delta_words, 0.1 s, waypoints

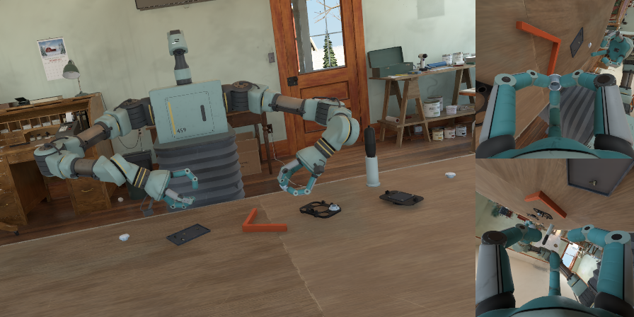R -190 373 1094, 84 53 11, -13 0 99, 44, tips 0 -30 133, 26 15 133, -26 15 132. L 80 382 1086, -79 61 1, -52 -66 -54, 17, tips 0 17 132, 14 -8 132, -15 -8 132. Base. Camera 1247, -4 24 97, 99 15 0

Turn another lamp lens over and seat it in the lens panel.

R left 73 down 15 away 3 tipnear 2 tipleft 17 open 1t500500500i500500500m500500500 L right 38 down 17 near 2 tipaway 1 ccw 1 tipright 18 close 2t500500499i499500499m501501499 B500500500
